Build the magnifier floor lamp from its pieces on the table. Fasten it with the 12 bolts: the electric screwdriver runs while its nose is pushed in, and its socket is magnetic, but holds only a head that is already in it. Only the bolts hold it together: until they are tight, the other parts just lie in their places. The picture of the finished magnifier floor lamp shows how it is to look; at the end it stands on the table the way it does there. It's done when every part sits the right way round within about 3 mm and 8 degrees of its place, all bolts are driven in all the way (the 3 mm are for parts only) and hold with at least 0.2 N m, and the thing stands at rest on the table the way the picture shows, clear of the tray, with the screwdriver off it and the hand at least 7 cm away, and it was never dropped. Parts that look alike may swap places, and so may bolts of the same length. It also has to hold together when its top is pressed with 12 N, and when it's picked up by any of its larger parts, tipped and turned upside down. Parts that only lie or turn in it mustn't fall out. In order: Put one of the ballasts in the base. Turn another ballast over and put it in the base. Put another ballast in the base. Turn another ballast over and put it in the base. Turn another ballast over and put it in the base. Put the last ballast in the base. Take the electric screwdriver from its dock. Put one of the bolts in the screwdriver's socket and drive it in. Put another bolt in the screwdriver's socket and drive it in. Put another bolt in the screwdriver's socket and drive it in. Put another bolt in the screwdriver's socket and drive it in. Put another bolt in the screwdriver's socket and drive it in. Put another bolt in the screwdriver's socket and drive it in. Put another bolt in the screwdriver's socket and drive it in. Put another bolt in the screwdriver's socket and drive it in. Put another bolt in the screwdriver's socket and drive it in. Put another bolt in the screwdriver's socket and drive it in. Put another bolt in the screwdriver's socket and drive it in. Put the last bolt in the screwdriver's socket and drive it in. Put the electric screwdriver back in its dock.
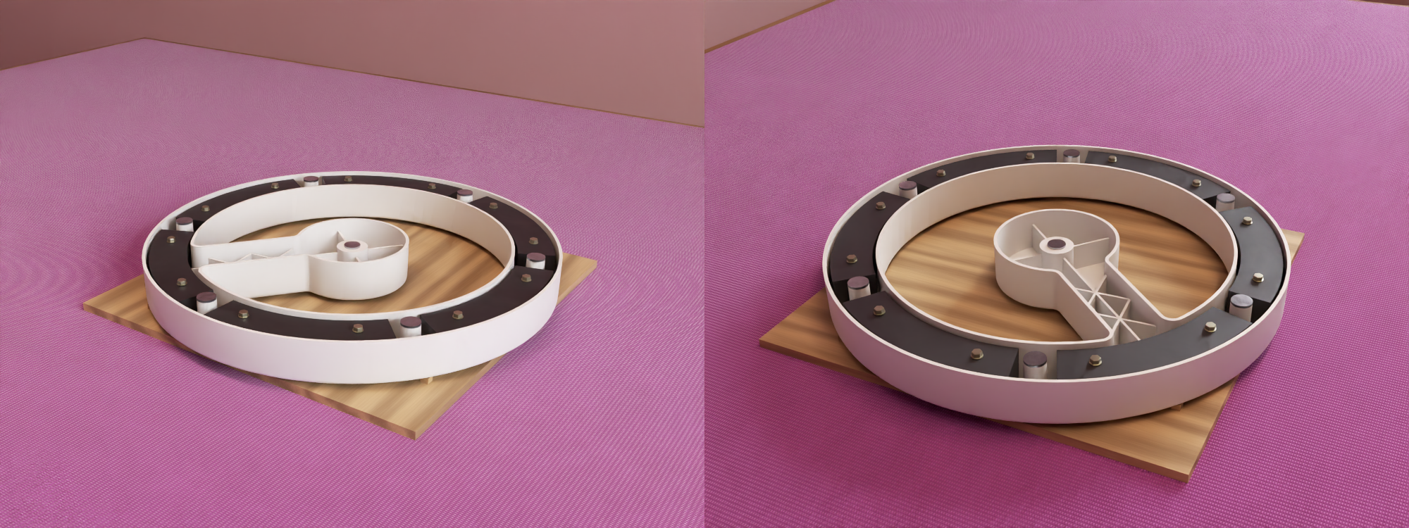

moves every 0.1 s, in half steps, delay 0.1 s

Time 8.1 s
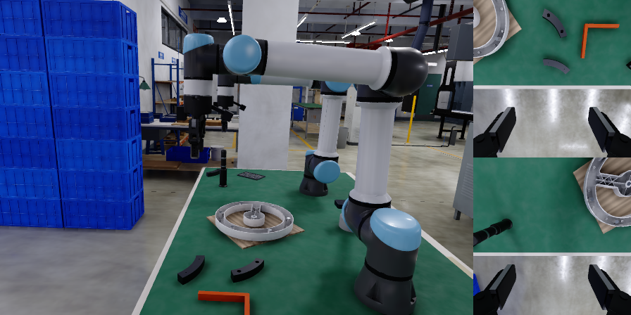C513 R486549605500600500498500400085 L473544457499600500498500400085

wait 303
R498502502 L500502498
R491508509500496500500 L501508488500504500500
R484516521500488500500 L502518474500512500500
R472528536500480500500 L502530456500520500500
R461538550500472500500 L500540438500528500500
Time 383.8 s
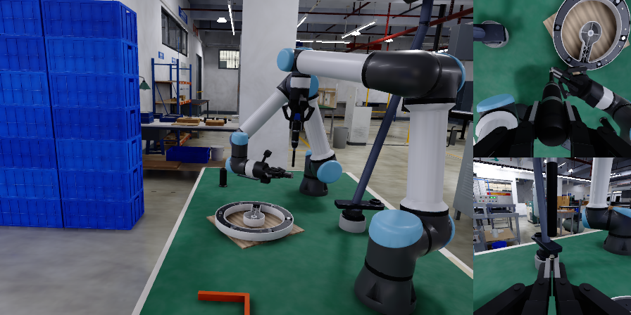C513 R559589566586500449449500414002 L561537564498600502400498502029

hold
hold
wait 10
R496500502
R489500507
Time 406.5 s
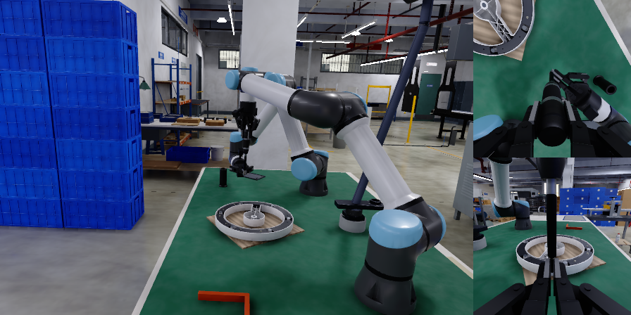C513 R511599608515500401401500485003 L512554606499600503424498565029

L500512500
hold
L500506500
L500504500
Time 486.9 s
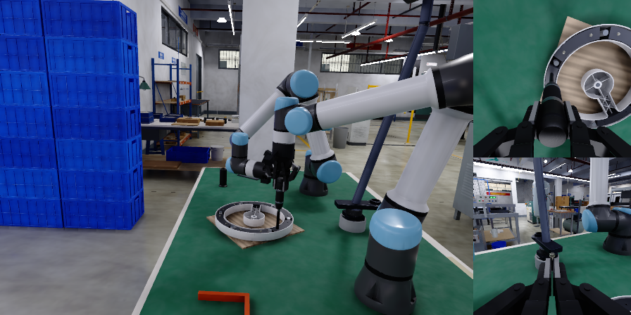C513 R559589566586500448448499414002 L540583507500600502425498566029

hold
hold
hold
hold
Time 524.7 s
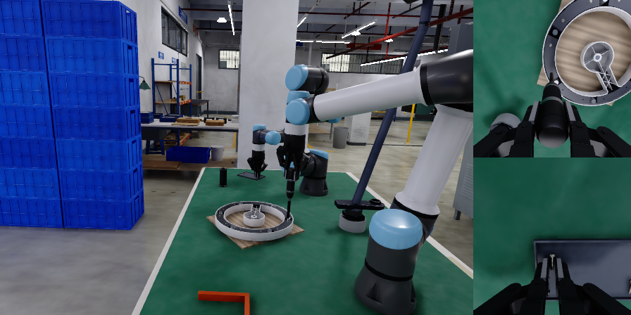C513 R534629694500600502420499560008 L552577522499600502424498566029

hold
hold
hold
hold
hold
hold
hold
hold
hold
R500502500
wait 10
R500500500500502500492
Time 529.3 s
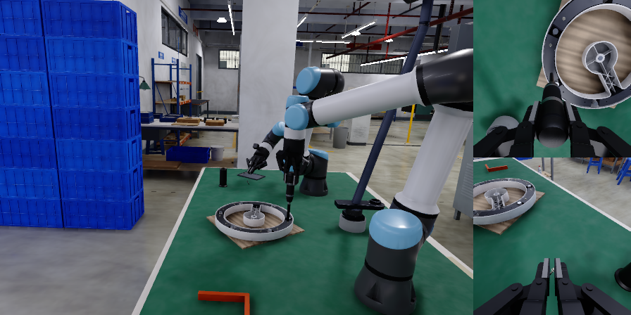C513 R519605634452545424416501554006 L551581522500600501424499566029

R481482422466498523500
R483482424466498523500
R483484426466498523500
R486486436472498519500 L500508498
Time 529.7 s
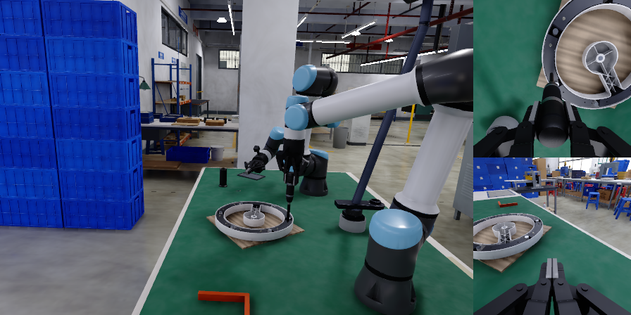C513 R515601617449517416415500552000 L551582522500600501424499565029

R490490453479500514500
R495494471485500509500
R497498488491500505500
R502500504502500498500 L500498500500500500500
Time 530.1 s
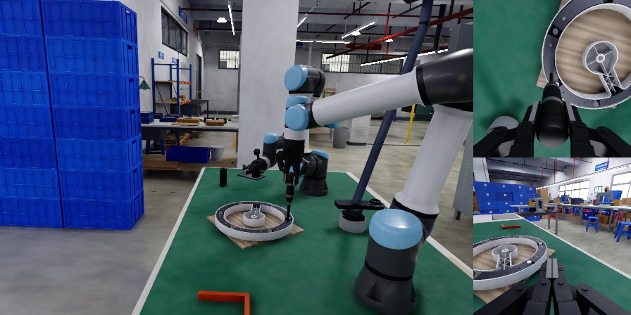C513 R513599608448501415415500552000 L551582522500600501424499565029

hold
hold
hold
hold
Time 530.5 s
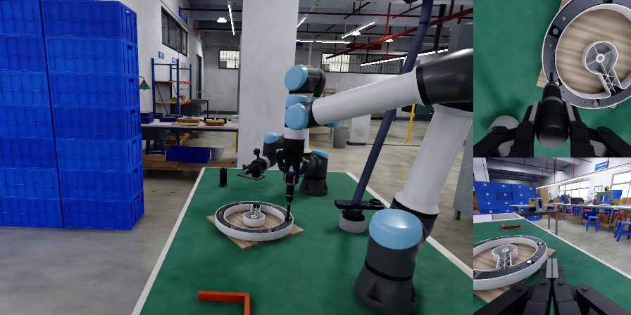C513 R513599609448503415415500552000 L551581522500600501424499565029

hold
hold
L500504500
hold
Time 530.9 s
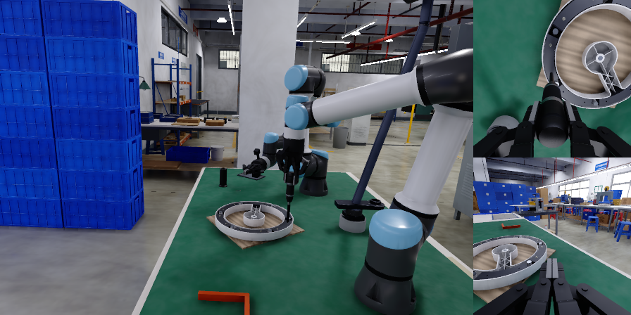C513 R513599609448503415415500552000 L551581522500600501424499565029

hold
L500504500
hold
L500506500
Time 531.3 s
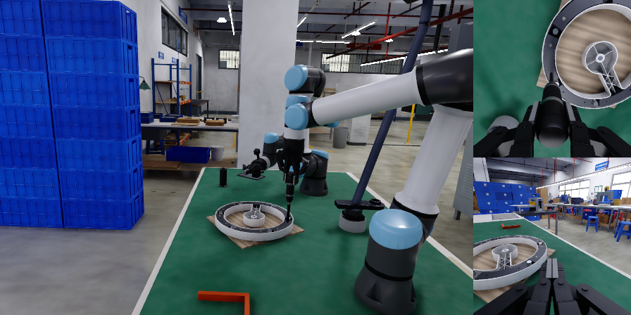C513 R513599609448503415415500552000 L551581522500600501424499566029

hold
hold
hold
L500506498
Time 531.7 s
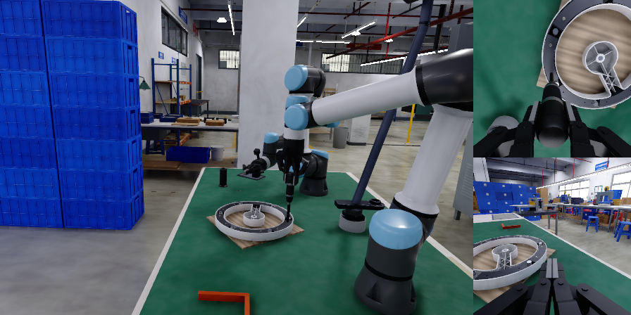C513 R513599609448503415415500552000 L551582522500600501424499565029

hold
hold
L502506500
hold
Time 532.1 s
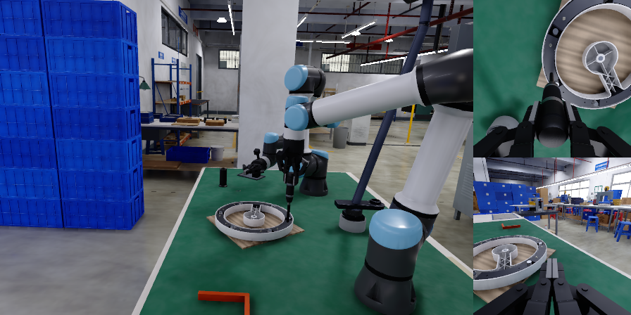C513 R513599609448503415415500552000 L551582522500600502424499565029

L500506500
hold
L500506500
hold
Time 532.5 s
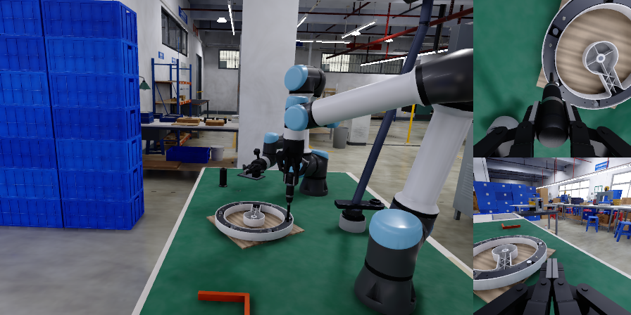C513 R513599609448503415415500552000 L551582522500600501424499565029

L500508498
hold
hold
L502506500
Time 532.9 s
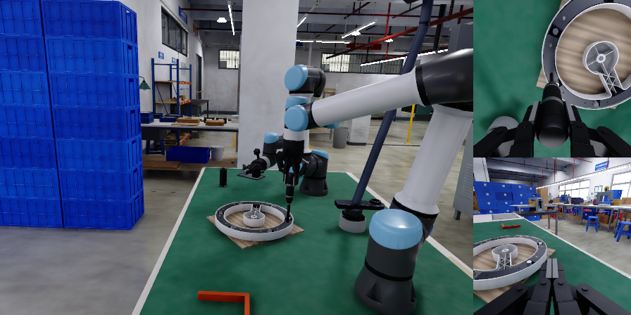C513 R513599609448503415415500552000 L551582522500600502424499565029

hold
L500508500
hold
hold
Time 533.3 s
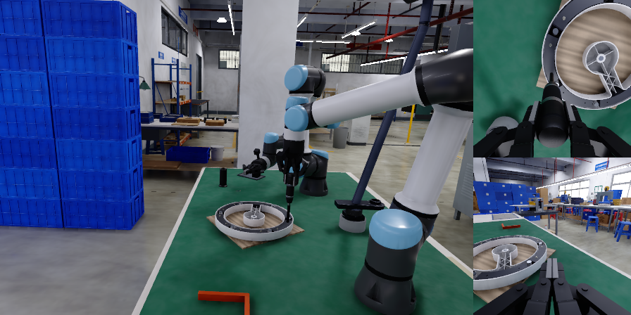C513 R513599609448503415415500552000 L551583522500600501424499565029

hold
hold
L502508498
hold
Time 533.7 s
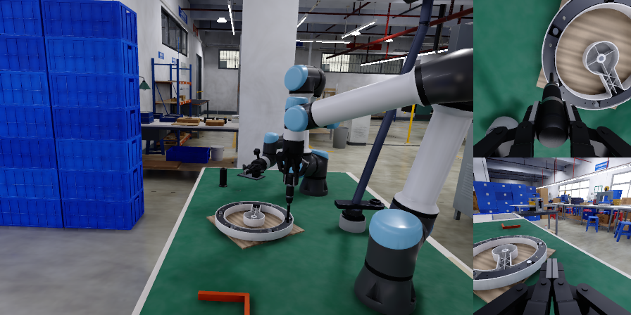C513 R513599609448503415415500552000 L551583522500600501424499565029

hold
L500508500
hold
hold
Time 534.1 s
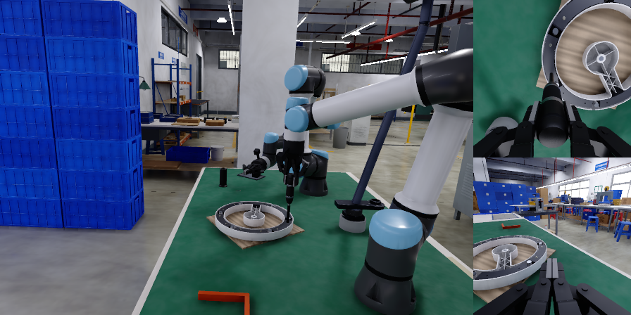C513 R513599609448503415415500552000 L551583522500600501424499565029

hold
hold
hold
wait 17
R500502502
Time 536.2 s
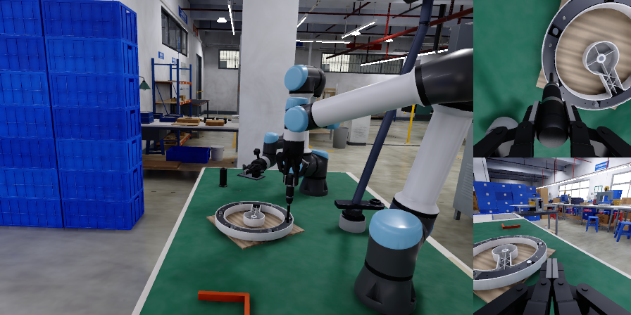C513 R513599609448503415415500552000 L551583522500600501424499565029

R503502510504500496500
R506504525511500493500
R510510547521502486500
R516516568530502481500
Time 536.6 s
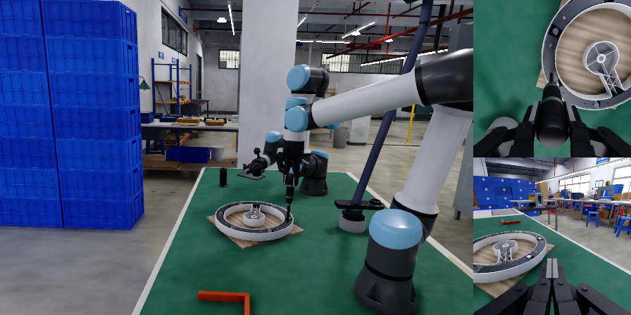C513 R515601615448513415415500552000 L551583522500600501424499565029

R522520586539502476500
R523522599543502470514
R524524605545504468509
R526524603545504470500
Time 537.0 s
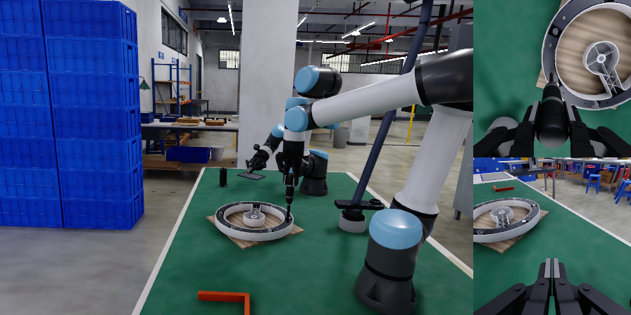C513 R520605635452546425416502555012 L551583522500600501424499565029

R526522603545502470500
R524522605545502468500
R524524605545502468500
R526524607545502468500
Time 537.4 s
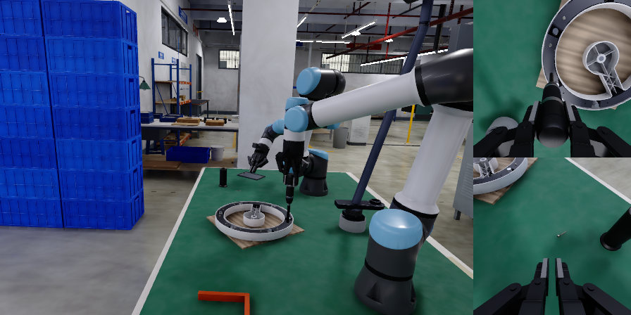C513 R525610658465576446418502557008 L551583522500600501424499565029

R524524609547502470500
R526524609547502470500
R530522607545502470500
R532522604545504470500
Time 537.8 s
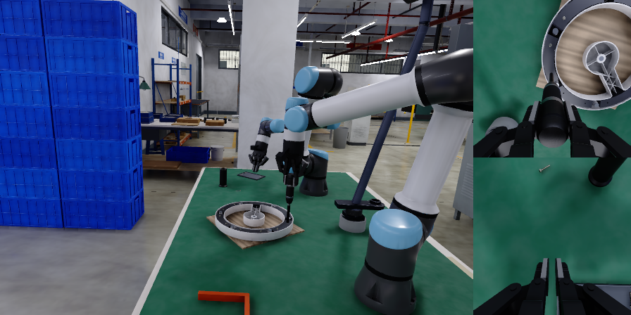C513 R531615681483595474419501559008 L551583522500600501424499565029

R526526587541504472500
R516532564536502477500
R509530535526500484500
R506524517515500489500
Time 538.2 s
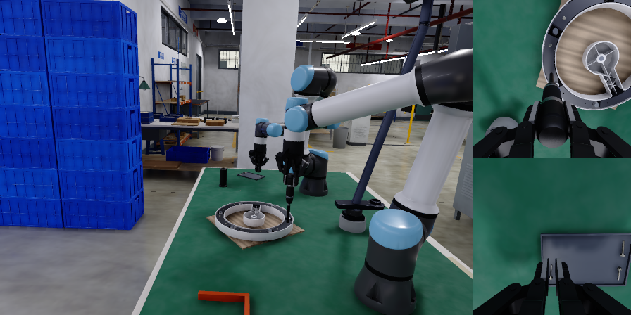C513 R536621695498600497421500561008 L551583522500600501424499565029

R501514506509500495500
hold
hold
hold
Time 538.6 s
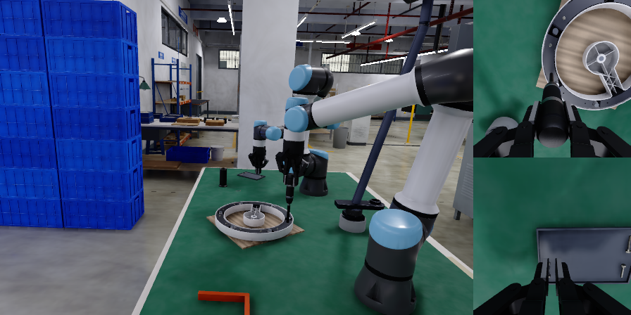C513 R536623696500600501421500561008 L551583522500600501424499565029

hold
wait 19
R497500506
R492500517500498500500
R481494534500496500500
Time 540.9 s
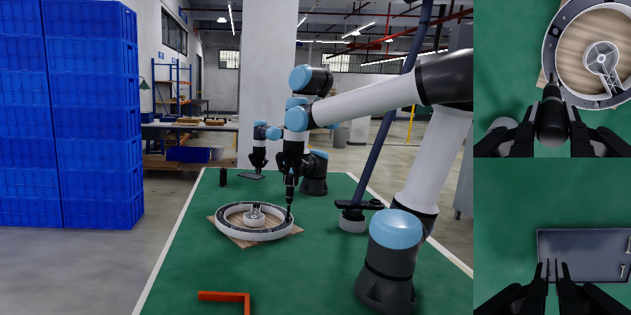C513 R535623697500600501421500561008 L551583522500600501424499565029

R469488555500494500500
R459486570500490500500
R452490580500490500500
R453496576500490500500
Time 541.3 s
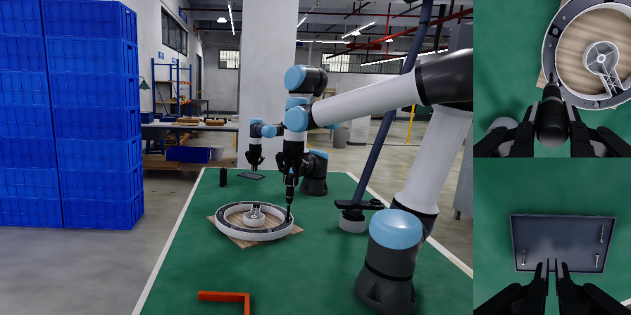C513 R528621710501600501417500556008 L551583522500600501424499566029

R462504563500490502500
R474510540502492502500
R486516521
R493516507502498500500
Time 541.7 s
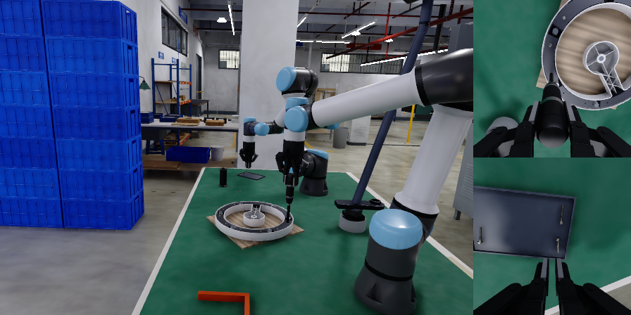C513 R521622721501600501414500551008 L551583522500600501424499565029

hold
R500502500
hold
hold
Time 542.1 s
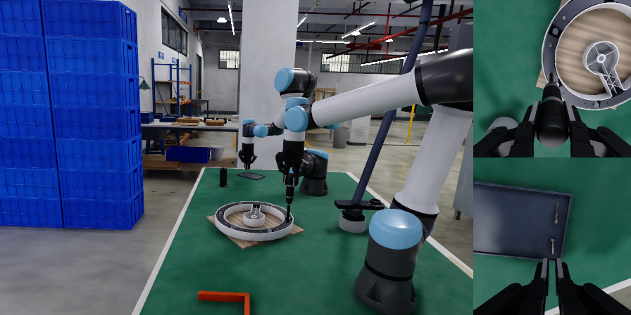C513 R520623722500600501414500550008 L551583522500600501424499565029

R500500500
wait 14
R500502498
R498502496
R499504494498498500500
R499506492
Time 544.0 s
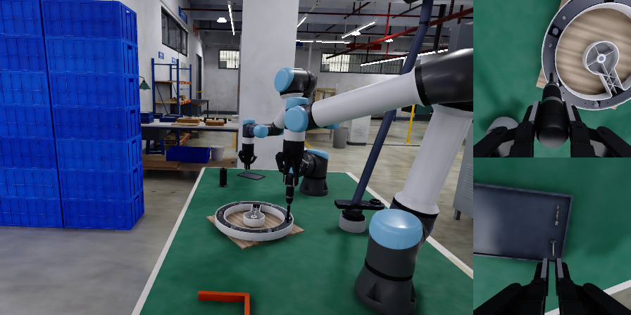C513 R520624721500600501413500550008 L551583522500600501424499566029

R499508490
R497506490
R499506492
R499506492
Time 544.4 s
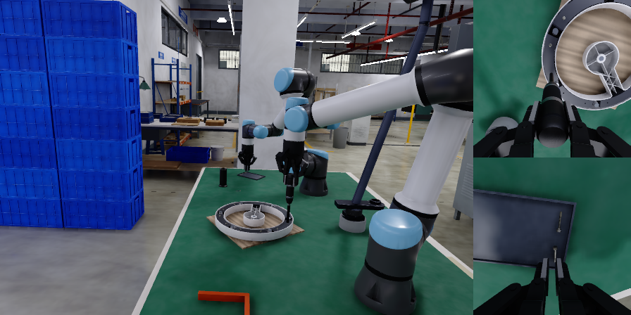C513 R520625719501600500413500550008 L551583522500600501424499566029

R499506490
R497506490
R499506494
R498506496
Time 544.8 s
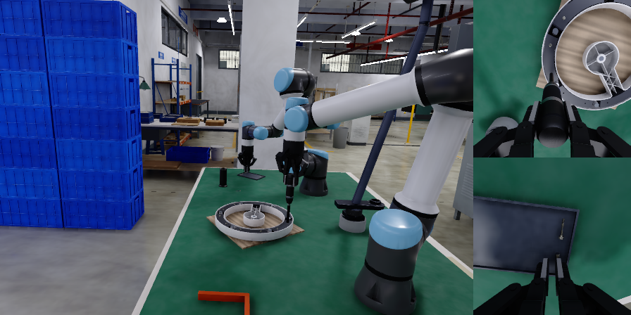C513 R519627717501600500413500550008 L551583522500600501424499566029

R500506498
hold
R504502498
R506502497
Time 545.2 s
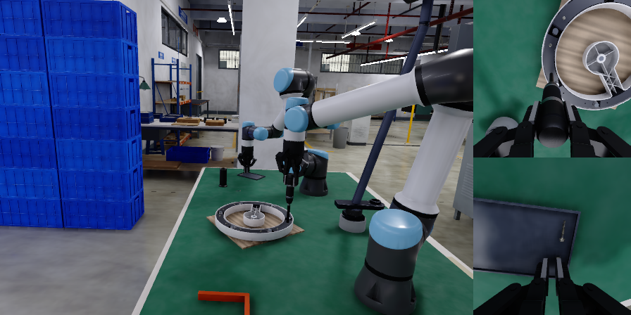C513 R520627717500600500413500550008 L551583522500600501424499566029

R507502495
R507502495
R507502495
R504500496
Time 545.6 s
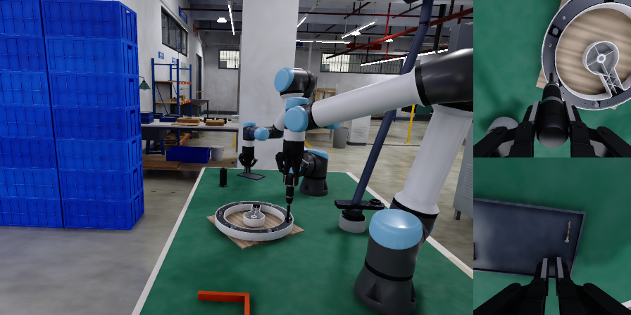C513 R521627716500600501413500550008 L551583522500600501424499566029

R502498500
R502494502
R501492506
R499492508
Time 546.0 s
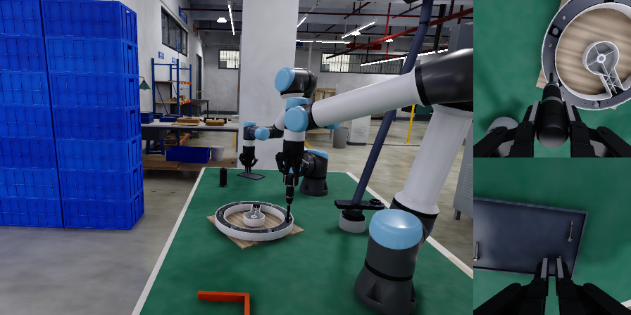C513 R521626716500600500413500550008 L551583522500600501424499565029

R499494510
R501494510
R503496510
R501494510
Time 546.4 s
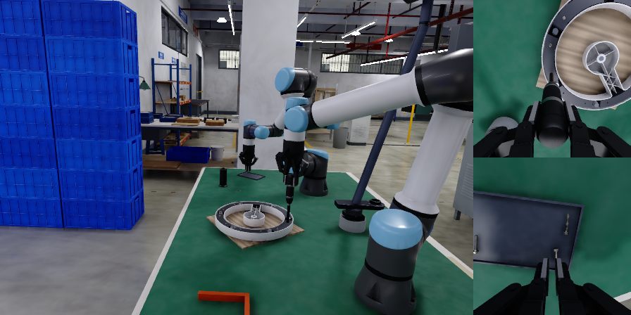C513 R521625718500600500413500550008 L551583522500600501424499566029

R499494510
R499494510
R501496508
R501496506
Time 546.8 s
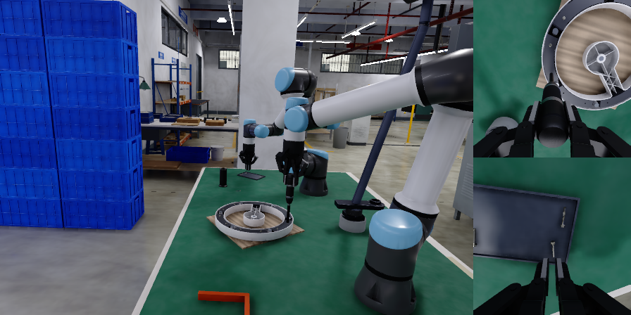C513 R522624720500600500413500550008 L551583522500600501424499566029

hold
hold
R500500500
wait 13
R498502498502496500500
R496506496502494500500
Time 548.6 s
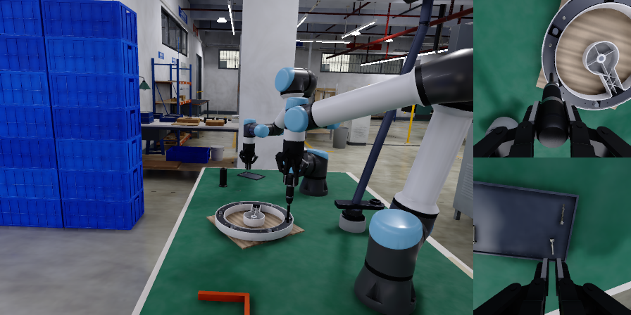C513 R521624721500600501413500549008 L551583522500600501424499565029

R497508494500494500500
R496508496500494500500
R496508496
R497508494
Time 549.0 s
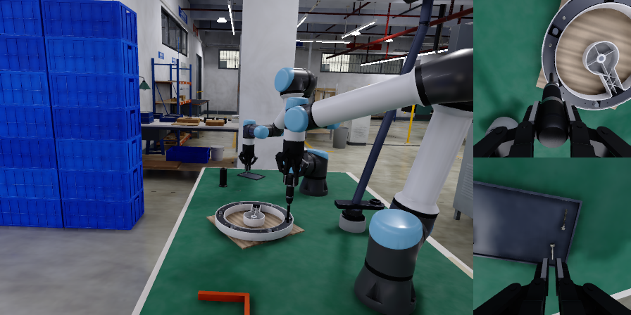C513 R521626720500600501411500545008 L551583522500600501424499565029

R497508494
R496510496
R498510498
R500510498
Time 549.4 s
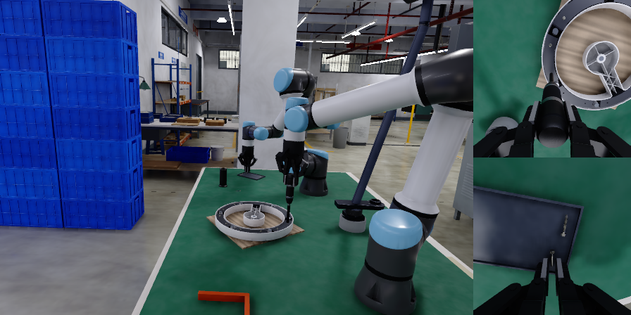C513 R520628719500600501411500545008 L551583522500600501424499565029

R500508500
R500506500
R500504500
hold
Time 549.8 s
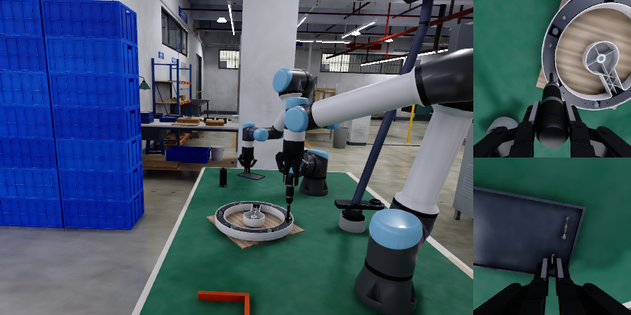C513 R520629718500600501411500545008 L551583522500600501424499565029

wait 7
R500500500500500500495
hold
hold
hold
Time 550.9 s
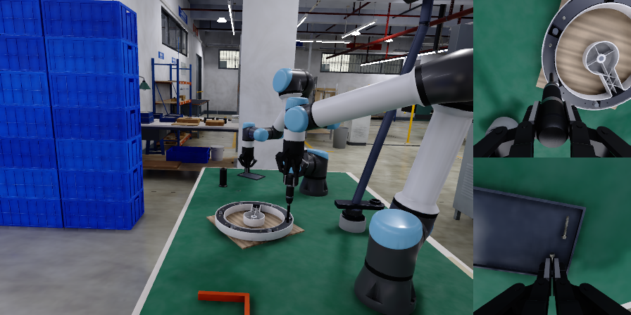C513 R520629718500600501411500545002 L551583522500600501424499565029

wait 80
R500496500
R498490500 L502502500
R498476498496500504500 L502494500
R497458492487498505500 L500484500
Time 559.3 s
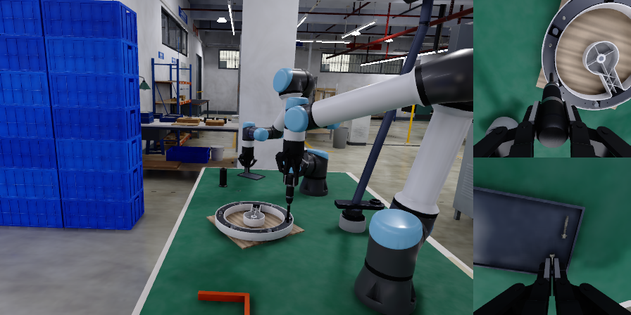C513 R520627718500600501411500545004 L551582522500600501424499565029

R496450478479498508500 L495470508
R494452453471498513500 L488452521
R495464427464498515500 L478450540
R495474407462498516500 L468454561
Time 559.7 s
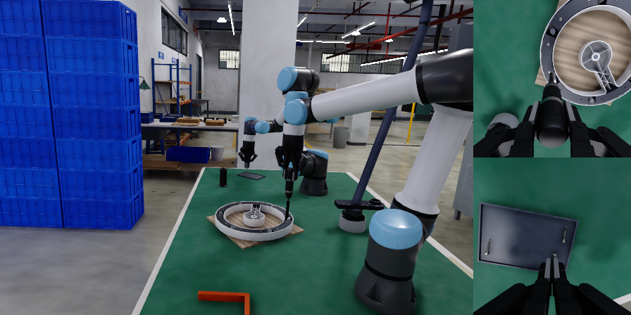C513 R519618711492598485410500544000 L550575525499600502424499565029

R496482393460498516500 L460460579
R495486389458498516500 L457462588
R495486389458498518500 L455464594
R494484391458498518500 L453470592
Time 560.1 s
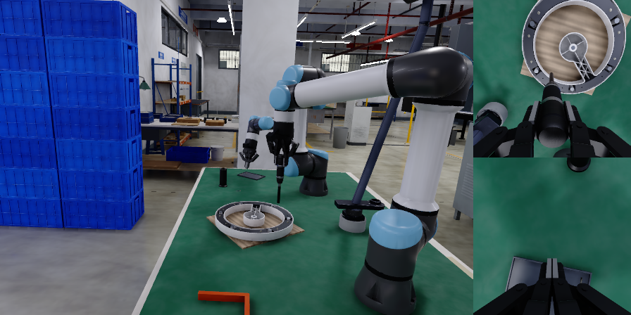C513 R518614688481589458409501542000 L541566543500600501424499566029

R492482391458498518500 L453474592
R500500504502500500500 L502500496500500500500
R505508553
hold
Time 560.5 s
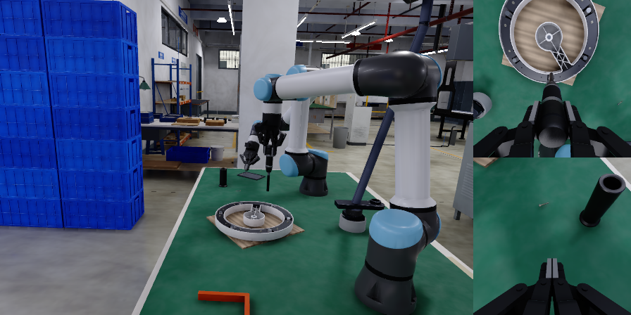C513 R517612680477583450409500542000 L538564550500600500424500566029

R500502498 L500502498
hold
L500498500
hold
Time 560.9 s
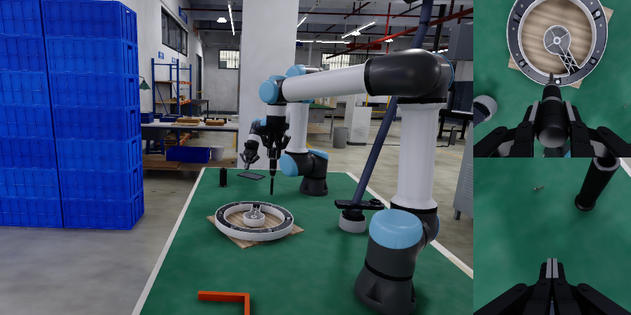C513 R517612680477583450409501542000 L538564550500600501424499565029

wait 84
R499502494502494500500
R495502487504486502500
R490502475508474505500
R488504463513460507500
